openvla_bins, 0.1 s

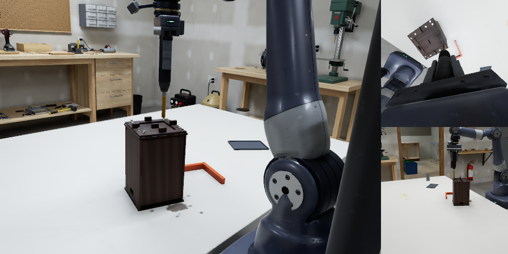R -68 -168 829, -6 95 29, -26 -30 92, 33. Base. Camera 436, 6 -96 -29

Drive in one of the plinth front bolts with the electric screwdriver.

128 129 128 128 128 128 0 128 128 128
